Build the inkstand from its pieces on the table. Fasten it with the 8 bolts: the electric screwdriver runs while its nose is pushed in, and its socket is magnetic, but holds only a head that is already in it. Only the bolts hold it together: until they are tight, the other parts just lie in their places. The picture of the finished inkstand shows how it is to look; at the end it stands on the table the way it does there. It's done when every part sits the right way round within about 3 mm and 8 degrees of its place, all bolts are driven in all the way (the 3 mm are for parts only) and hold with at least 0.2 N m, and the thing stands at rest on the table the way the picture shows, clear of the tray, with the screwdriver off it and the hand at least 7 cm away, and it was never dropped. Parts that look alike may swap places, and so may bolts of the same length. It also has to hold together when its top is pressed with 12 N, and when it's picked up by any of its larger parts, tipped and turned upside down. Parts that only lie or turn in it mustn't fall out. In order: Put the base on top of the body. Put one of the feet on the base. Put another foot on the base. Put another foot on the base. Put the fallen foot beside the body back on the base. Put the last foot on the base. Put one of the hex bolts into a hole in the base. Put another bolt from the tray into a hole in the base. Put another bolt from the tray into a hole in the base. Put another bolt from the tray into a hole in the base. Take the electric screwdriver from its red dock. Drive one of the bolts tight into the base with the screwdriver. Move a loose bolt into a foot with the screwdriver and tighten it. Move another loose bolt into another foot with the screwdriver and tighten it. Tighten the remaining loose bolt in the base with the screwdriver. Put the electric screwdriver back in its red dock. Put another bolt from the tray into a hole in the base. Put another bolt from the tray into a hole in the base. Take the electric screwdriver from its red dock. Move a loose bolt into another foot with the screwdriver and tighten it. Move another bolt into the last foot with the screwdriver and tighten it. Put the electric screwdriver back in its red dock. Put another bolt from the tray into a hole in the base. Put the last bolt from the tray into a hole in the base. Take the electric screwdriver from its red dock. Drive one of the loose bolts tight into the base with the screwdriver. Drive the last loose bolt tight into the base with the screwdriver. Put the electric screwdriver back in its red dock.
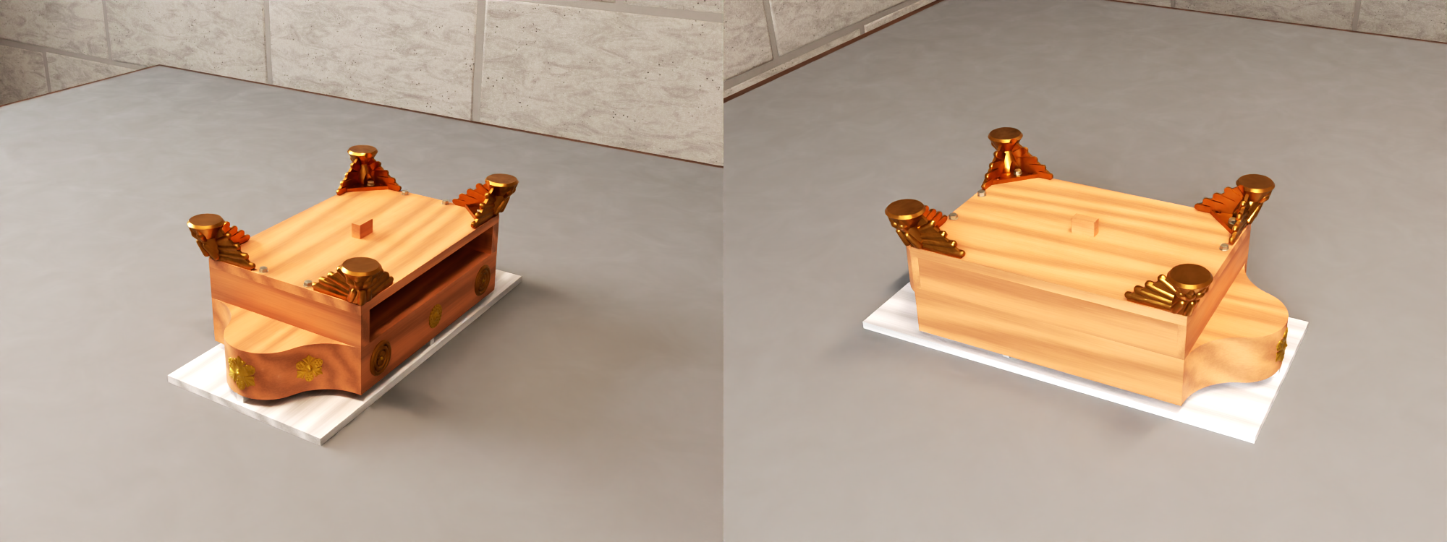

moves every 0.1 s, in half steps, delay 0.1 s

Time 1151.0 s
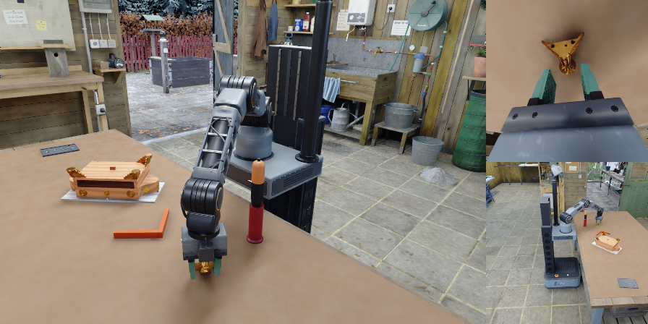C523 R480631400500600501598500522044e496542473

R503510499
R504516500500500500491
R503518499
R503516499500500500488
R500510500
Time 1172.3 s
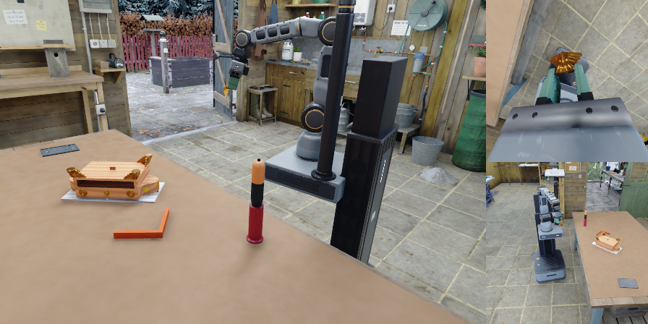C523 R491560598476597503508499600027e582502566

R492498481499496502500 B485502459
R491500480499494502500 B488501466
R489500479500494500500 B491501473
R489500479500494500500 B493501479
R489498479500494500500 B495501484
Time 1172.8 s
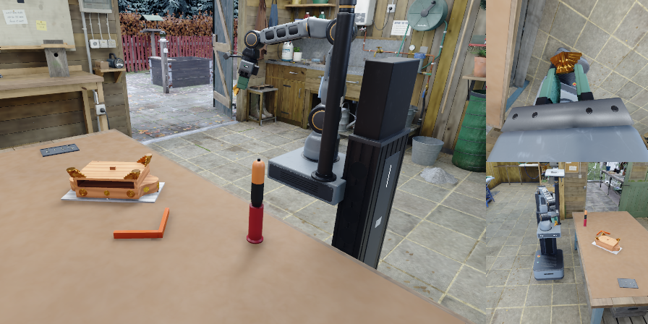C523 R499560601476597504516500599027e588501563

R491498480500494500500 B498501491
R491500480500494500500 B503501496
R491500483500494500500 B510501498
R493500489 B520501497
B529501495
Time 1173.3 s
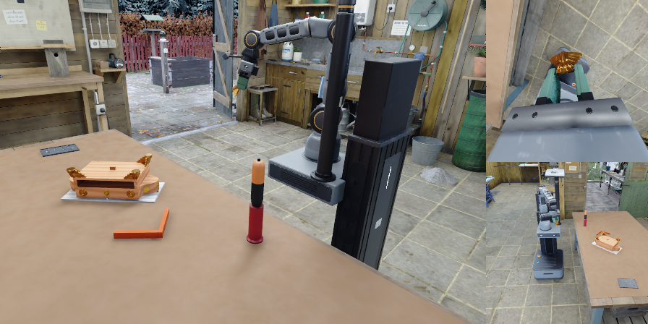C523 R496560598475597504512499599027e585501565

R500500504 B538500492
R502500508 B546500490
R502500508500502500500 B554500491
B560499492
B565499492
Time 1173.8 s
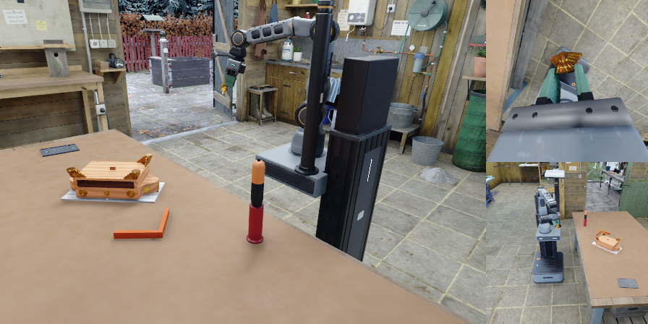C523 R480560615475597504513499599027e568501583

B570499494
R499500497 B572499496
R500498496500498500500 B573498495
B573498496
B571498498
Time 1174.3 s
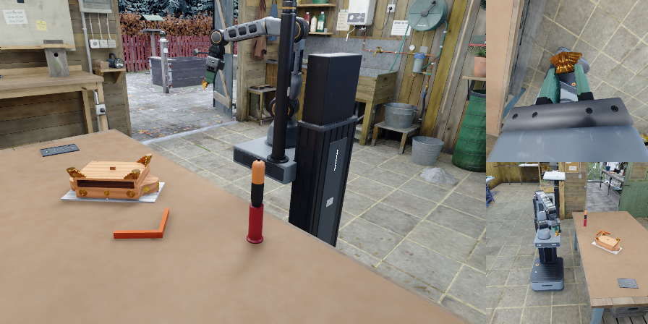C523 R456560642476597504513499599027e543501610

R499500497 B568499500
B564499500
R500498496500498500500 B560499501
R499498497 B554499501
B546499502
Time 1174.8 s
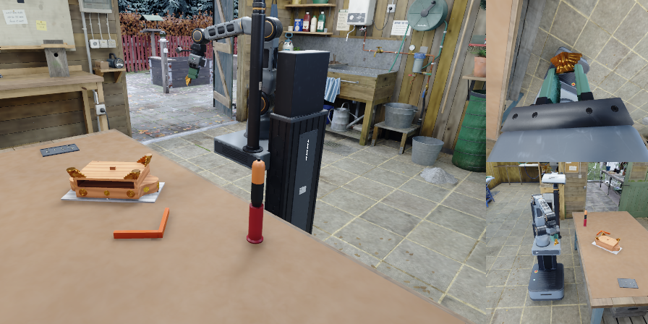C523 R433560667476597504513500599027e521501634

B537499502
R502498497 B529499502
B520499502
R499500497 B510499502
hold
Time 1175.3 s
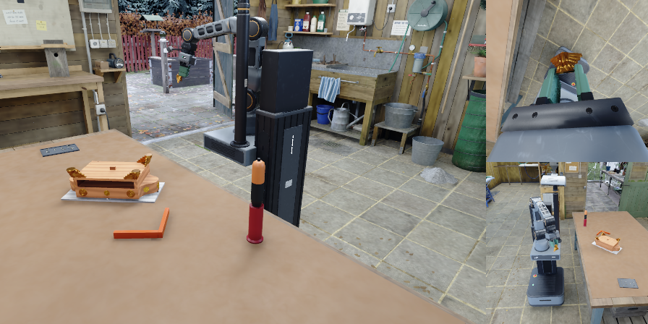C523 R422560678476597503512500599027e512501644

R501498498
R501498503
hold
R502498501
R502500501
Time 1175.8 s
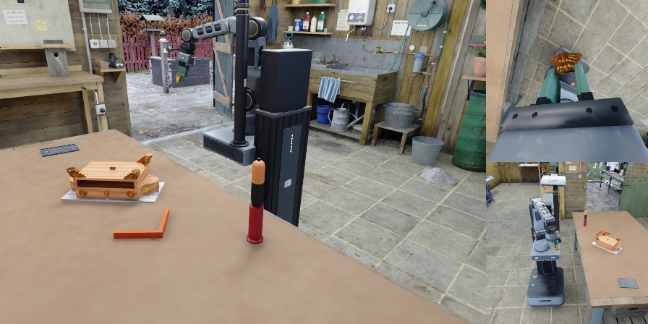C523 R421560678476597503512500599027e512501644

hold
hold
hold
R500498500
B500500500
R500500500
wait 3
